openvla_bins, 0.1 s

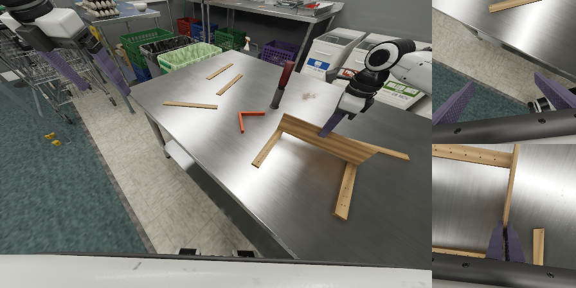R 398 -41 534, 0 63 78, 62 -61 49, 6. L -316 -158 404, 4 46 89, 98 16 -13, 128. Base. Head 2 51. Camera 471, 0 -63 -78

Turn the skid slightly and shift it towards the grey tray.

128 126 127 128 128 128 1 128 128 128 128 128 128 255 128 128 128 128 128
